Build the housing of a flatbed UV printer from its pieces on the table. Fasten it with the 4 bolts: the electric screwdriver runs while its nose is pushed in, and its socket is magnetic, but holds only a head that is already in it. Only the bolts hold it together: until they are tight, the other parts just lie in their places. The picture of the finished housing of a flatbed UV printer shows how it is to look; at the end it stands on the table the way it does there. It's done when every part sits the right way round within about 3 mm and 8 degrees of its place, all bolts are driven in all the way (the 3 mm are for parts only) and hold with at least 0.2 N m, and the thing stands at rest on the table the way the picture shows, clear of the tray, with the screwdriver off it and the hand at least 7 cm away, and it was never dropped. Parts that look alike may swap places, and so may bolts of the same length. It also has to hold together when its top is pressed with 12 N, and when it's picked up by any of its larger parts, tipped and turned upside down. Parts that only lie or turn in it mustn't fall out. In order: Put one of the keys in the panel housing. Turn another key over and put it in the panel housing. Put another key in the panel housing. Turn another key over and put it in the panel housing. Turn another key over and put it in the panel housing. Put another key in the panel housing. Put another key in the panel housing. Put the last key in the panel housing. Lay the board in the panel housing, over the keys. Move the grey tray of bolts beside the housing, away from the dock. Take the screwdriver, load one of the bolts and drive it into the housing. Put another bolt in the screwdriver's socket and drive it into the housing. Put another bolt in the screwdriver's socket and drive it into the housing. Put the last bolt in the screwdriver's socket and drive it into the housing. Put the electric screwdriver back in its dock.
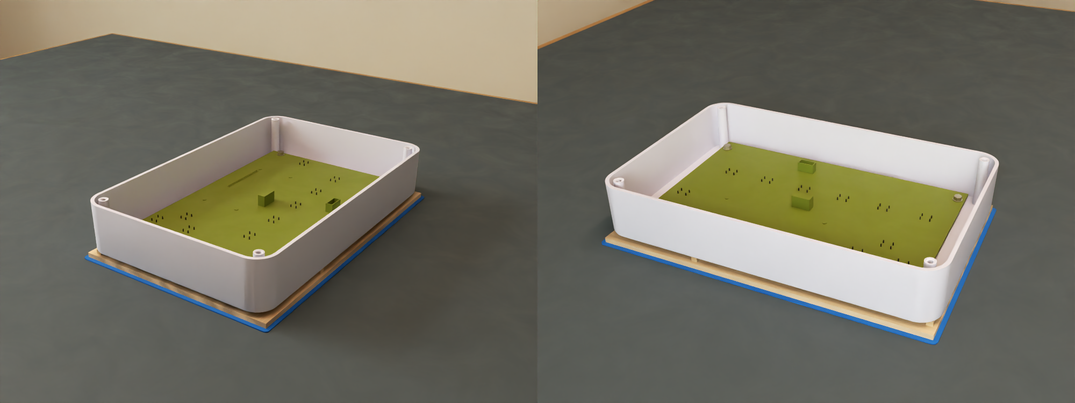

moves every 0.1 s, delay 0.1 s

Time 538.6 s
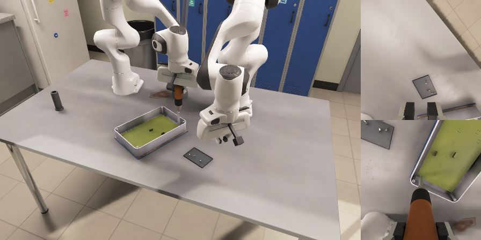C537 R497663525500600501407500537037e423562604 L539669443500600500408500460016e572560540

hold
hold
hold
hold
hold
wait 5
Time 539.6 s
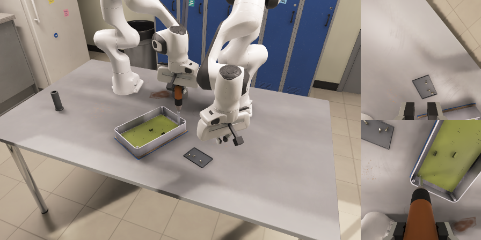C537 R497663525500600501407500537037e423562604 L539669443500600500408500460016e572560540

hold
hold
hold
hold
hold
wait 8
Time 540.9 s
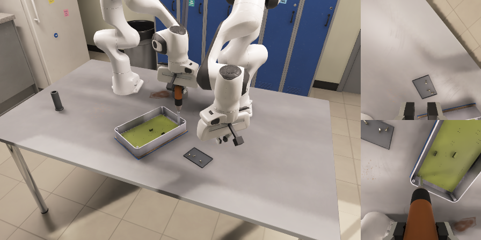C537 R497663525500600501407500537037e423562604 L539669443500600500408500460016e572560540

hold
hold
hold
hold
hold
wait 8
